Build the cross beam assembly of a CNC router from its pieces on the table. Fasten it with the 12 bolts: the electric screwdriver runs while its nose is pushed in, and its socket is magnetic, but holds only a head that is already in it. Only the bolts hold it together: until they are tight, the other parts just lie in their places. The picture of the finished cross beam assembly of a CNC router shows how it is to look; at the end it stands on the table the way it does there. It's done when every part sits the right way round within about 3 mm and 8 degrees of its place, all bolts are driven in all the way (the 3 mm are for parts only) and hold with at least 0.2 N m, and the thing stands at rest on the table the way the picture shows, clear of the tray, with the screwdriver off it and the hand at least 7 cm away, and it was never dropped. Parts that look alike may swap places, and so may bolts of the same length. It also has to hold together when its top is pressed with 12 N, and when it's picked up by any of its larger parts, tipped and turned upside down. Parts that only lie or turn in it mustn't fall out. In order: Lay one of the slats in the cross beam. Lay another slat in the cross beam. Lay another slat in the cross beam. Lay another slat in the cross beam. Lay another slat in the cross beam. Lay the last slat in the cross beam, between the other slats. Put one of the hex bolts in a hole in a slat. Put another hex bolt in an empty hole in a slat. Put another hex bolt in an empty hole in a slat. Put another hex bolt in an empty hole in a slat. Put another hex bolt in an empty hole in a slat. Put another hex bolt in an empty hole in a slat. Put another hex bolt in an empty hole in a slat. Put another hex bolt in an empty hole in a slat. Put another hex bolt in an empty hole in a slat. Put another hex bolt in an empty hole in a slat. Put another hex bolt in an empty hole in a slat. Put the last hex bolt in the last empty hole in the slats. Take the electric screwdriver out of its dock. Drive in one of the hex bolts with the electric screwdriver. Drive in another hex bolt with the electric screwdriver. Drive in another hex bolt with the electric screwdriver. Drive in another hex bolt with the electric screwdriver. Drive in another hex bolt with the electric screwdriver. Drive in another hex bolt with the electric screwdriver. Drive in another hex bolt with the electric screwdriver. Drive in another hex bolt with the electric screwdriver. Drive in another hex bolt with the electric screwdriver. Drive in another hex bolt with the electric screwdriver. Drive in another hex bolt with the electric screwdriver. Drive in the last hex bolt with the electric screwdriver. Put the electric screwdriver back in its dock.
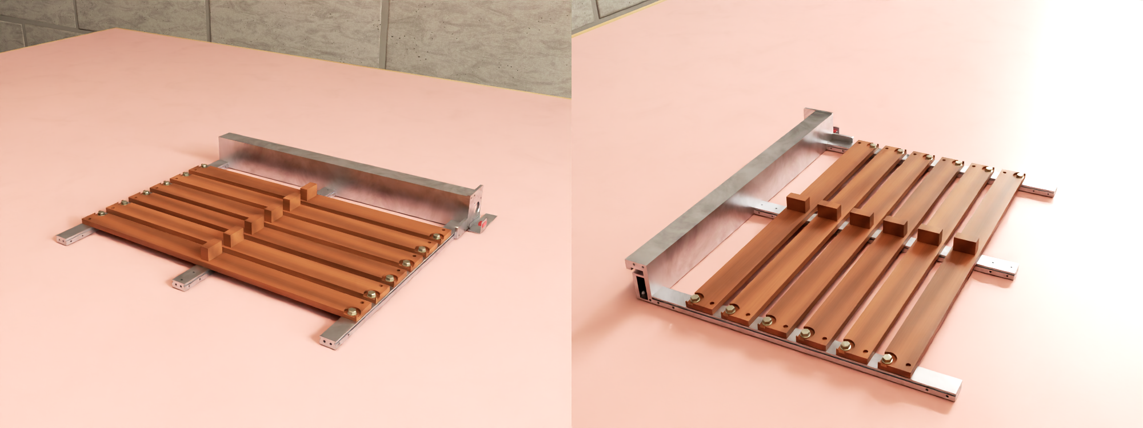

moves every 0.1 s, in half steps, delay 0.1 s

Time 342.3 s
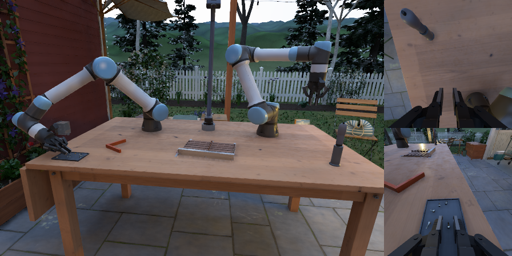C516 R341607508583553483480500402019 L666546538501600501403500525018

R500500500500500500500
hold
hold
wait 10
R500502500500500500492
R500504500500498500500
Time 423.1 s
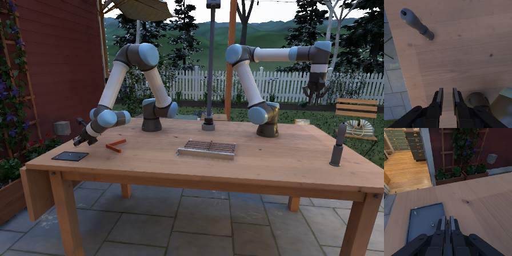C516 R351600521425558532540500592006 L666546538501600501403500525018

R602494522496500478500
R606498525496500476500
R608500524493498475500
R608500521493498475500
R606502521493500475500
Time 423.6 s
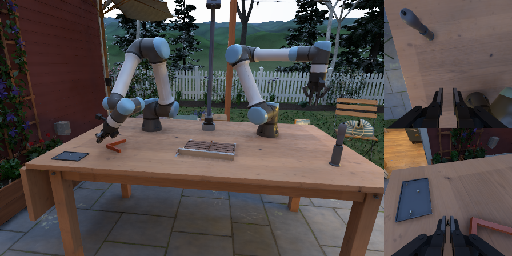C516 R382598527439575527537497593006 L666546538501600501403500525018

R608502523493500475500
R606502523493498475500
R608502523493498475500
R608502523493498475500
R610500522493498475500
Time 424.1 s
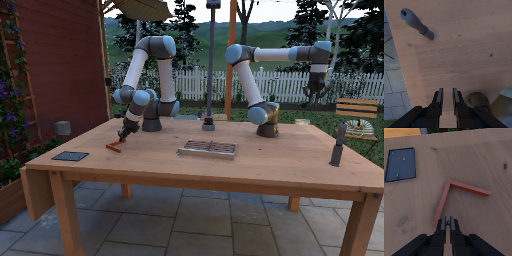C516 R411598534456587520534496594006 L666546538501600501403500525018

R608502521494498477500
R605502519494496477500
R608502521493496475500
R610500520491498475500
R610500520491498475500
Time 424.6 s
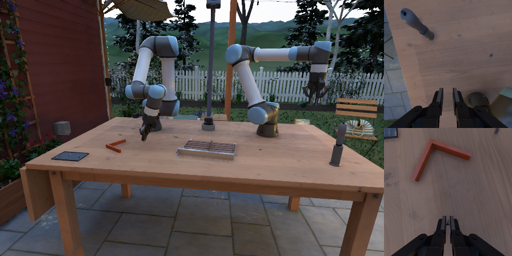C516 R440599539473596513531496595006 L666546538501600501403500525018

R610500520491496475500
R607500519491496475500
R605500517491498475500
R605500519491498475500
R608500521492496477500
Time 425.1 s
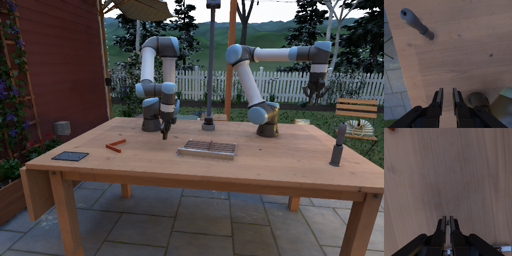C516 R469598545493600504527498596006 L666546538501600501403500525018

R601508520492496479500
R591518520492498481500
R574526515495498485500
R554530508496498489500
R531526504
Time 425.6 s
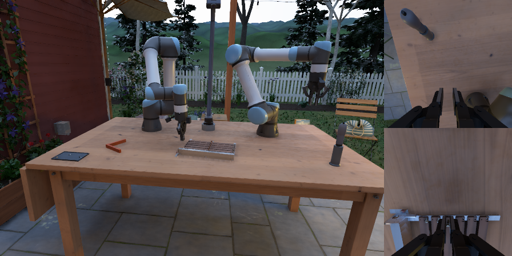C516 R491603549506600498525500597006 L666546538501600501403500525018

R514520501
R504512499499500496500
hold
hold
hold
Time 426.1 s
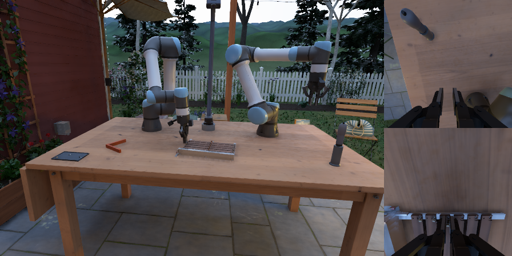C516 R492606549509600498525500597006 L666546538501600501403500525018

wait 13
R500502500
R500504502498498500500
R498504502496498501500
hold
R500502500
R500502500
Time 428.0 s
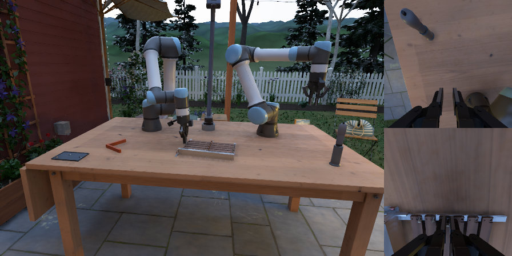C516 R492607550508600496524502597006 L666546538501600501403500525018

R498504500
R498504500
R500504500
R500506500
hold
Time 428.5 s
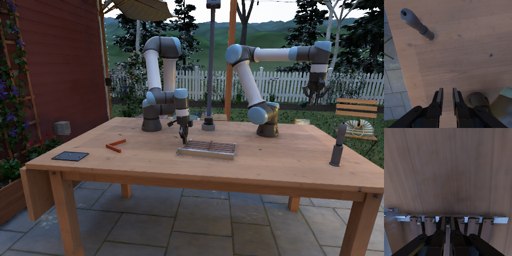C516 R492608550508600496524502597006 L666546538501600501403500525018

hold
hold
hold
hold
hold
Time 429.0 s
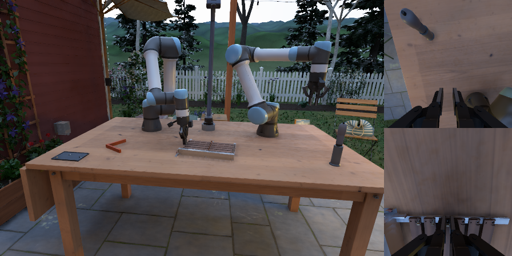C516 R492608550508600496524502597006 L666546538501600501403500525018

R500500500500500500505
hold
hold
hold
hold
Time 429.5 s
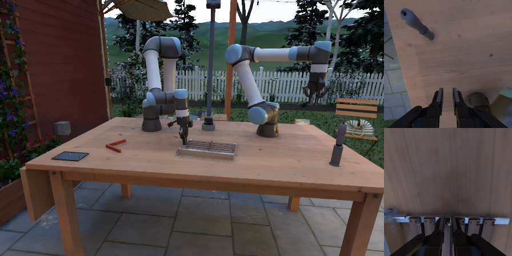C516 R492608550508600496524502597011 L666546538501600501403500525018

hold
hold
hold
hold
hold
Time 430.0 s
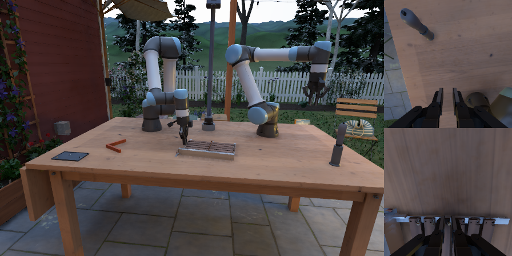C516 R492608550508600496524502597011 L666546538501600501403500525018

hold
hold
hold
hold
hold
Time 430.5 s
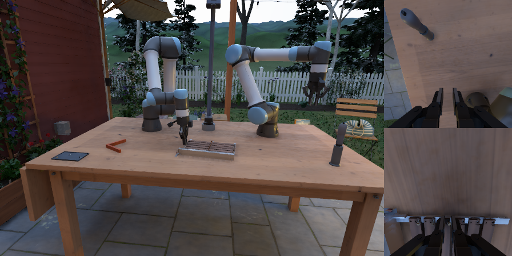C516 R492608550508600496524502597011 L666546538501600501403500525018

R498500500
R496492499500502500500
R491484498500504500500
R478474492500512498500
R461470485499522494500
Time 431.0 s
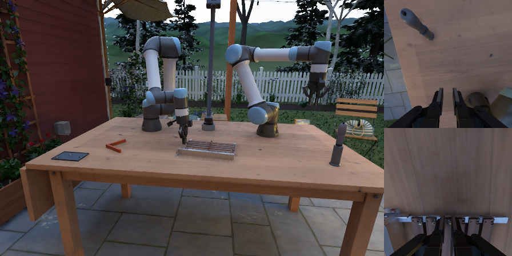C516 R491606549508600496526502597011 L666546538501600501403500525018

R439470477500536488500
R424478476501548484505
R411488472505560481500
R405496471506566479500
R405500469508568476497
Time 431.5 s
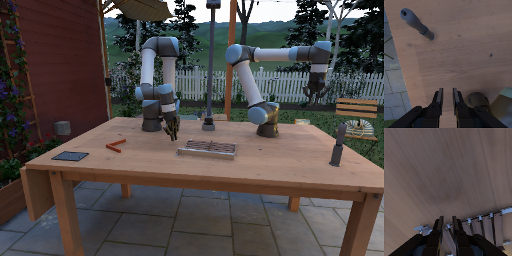C516 R471600543520598491564494577016 L666546538500600501403500525018

R405502471509568474500
R405502469511568473500
R403502471513568473500
R401502472517568472500
R403500473519566472500
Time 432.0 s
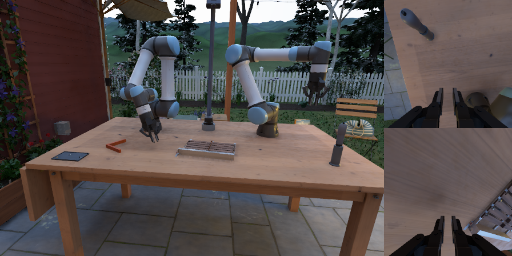C516 R448600535535592484591470528013 L666546538500600501403500525018

R405500471523564469505
R407498471523562469503
R407498469525560469500
R404498465528560466504
R404498467530558466500
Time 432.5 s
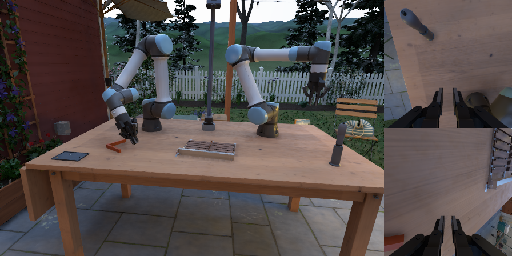C516 R419599526551583476572444460013 L666546538500600501403500525018

R404498467532556464500
R404496467534554463500
R403496469536554463500
R403496471536552463500
R403498471537550460500
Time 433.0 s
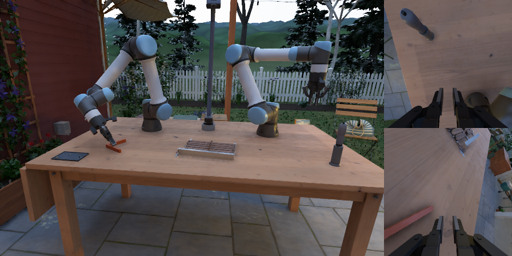C516 R392598517564571471519448417017 L666546538500600501403500525018

R403500469541546460505
R405502471541544460500
R407510471538540462500
R416520473533532469500
R431528478526522477497
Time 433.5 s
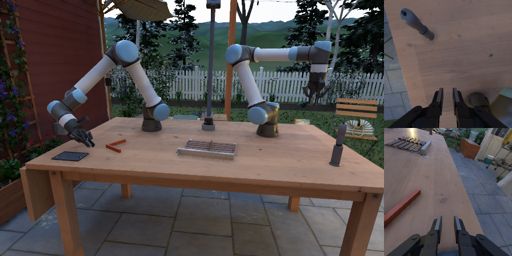C516 R366599510575557466469485406022 L666546538500600501403500525018

R448530485517514483500
R468526492508508490500
R485520495
R495508497500502500500
R500504500
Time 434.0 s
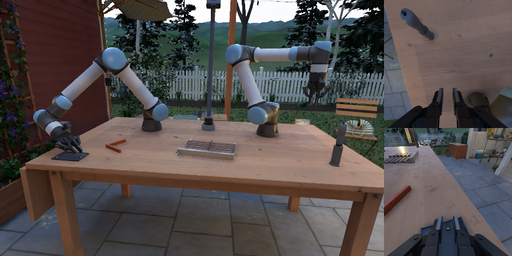C516 R356606507578552465459500409019 L666546538501600501403500525018

hold
hold
hold
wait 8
R500500500500500500492
R500504502
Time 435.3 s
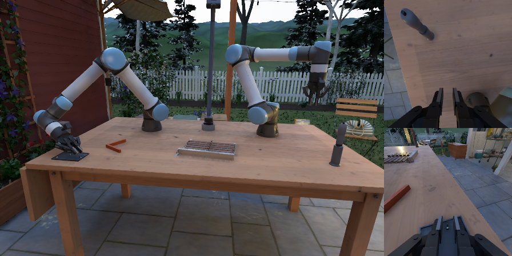C516 R356606507577553464458500409019 L666546538501600501403500525018

R500506502500502500500
R500510502500504500500
R502512502
R502514502500502500500
R502514500
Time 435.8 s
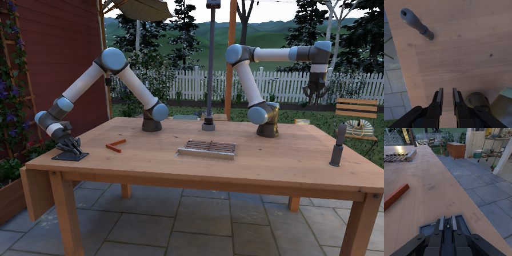C516 R357608507577552463457500410011 L666546538501600501403500525018

R500510500500502500500
R500506498
R498504498
hold
hold
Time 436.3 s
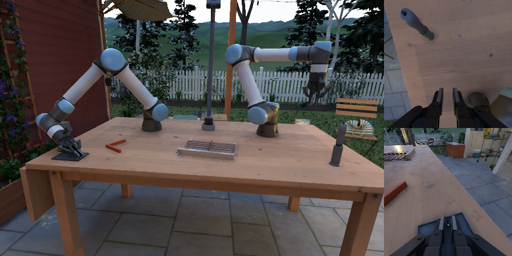C516 R356610507576552462456500410011 L666546538501600501403500525018

R500502500500500502494
R500502500500500502494
R500502500500500500494
hold
hold
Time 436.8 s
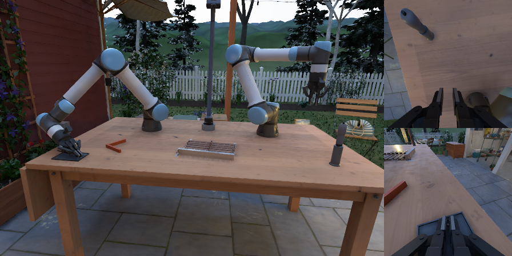C516 R356610507576553462456500410006 L666546538501600501403500525018

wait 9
R500500500
R502494502498500502500
R509484502498498502500
R521466506495496505500
R539456513493494507500
R557454520486488515500
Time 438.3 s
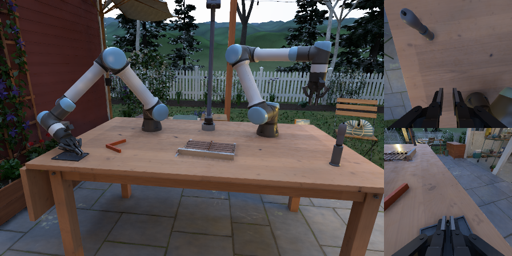C516 R360605508575554462457496410006 L666546538501600501403500525018

R574458527479480520500
R585470531473472528500
R589482532467464533500
R589494532464458537500
R591498532463454540500
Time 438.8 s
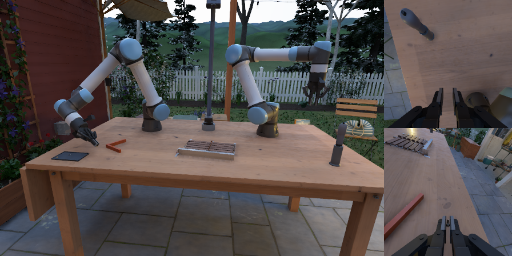C516 R381597516570563466485466407006 L666546538501600501403500525018

R594500535463452540500
R594500535465452539500
R594500533465448539500
R594500533467446539500
R594502533470446534500
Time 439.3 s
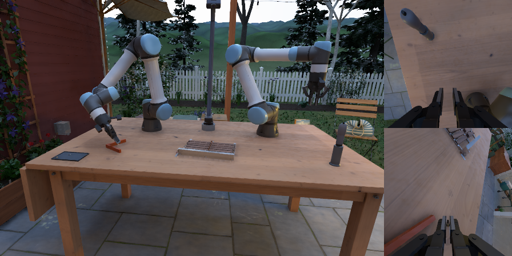C516 R405597524559575471537442427006 L666546538501600501403500525018

R596502533472444534500
R596502533474440533500
R594502533476440533500
R596502533478438533500
R593502531479438530500
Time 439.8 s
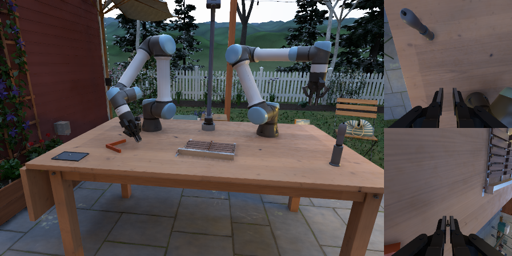C516 R433598534545587479586451482006 L666546538501600501403500525018

R594500533481436528500
R592498534483436528500
R592498536485434527500
R592498536487432527500
R592496536490432524500
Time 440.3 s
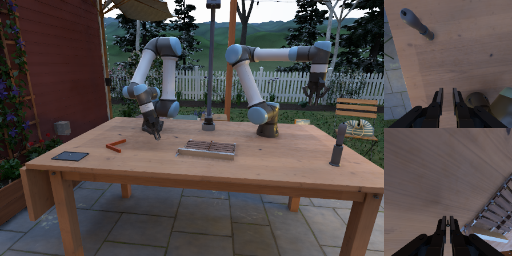C516 R458599543530595487587479544006 L666546538501600501403500525018

R594496533492432522500
R591498532496432521500
R587504532498434521500
R581512530499440516500
R572522525500452512500
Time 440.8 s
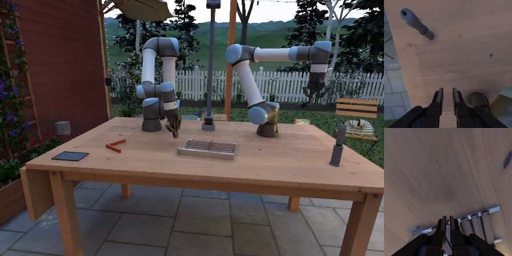C516 R483599553513599495546498589006 L666546538501600501403500525018

R557528520501466508500
R537530513501480504500
R520524507500490500500
R509516502
R502508500
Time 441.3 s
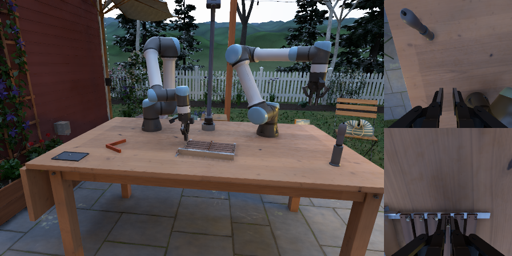C516 R494605557508600498524500597006 L666546538501600501403500525018

hold
hold
hold
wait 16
R500504500502502500500
R500506500
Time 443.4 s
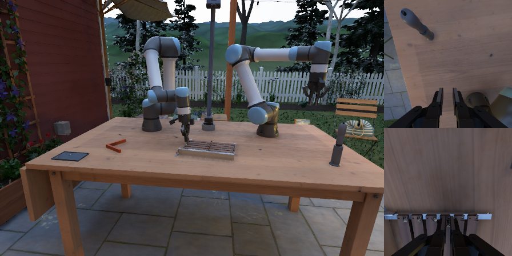C516 R494606556509600498524499597006 L666546538501600501403500525018

R500506502502500500500
R500504502
hold
R500502500
R498504500
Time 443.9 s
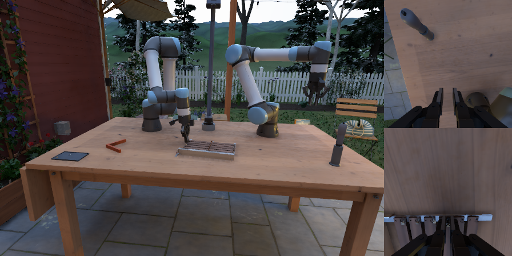C516 R494607557509600500525498597006 L666546538501600501403500525018

R498504500
R500504500
R500504500
hold
hold
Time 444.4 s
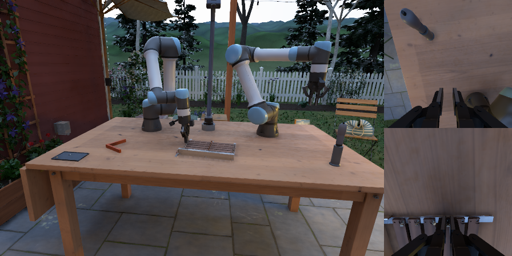C516 R494608557509600500525498597006 L666546538501600501403500525018

hold
hold
hold
R500500500500500500514
R500500500500500500505
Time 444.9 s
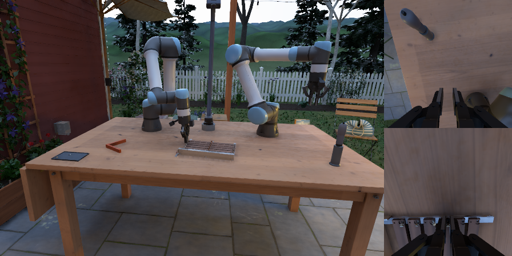C516 R494608557509600500525498597007 L666546538501600501403500525018

hold
hold
hold
hold
hold
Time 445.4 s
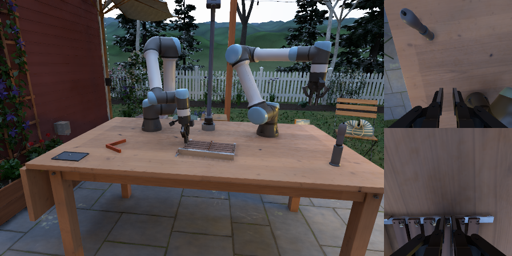C516 R494608557509600500525498597011 L666546538501600501403500525018

hold
hold
hold
hold
hold
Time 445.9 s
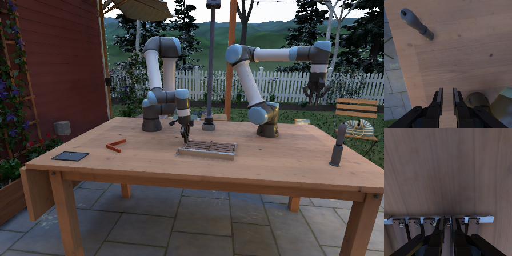C516 R494608557509600500525498597011 L666546538501600501403500525018

hold
hold
hold
R498494500
R494488499
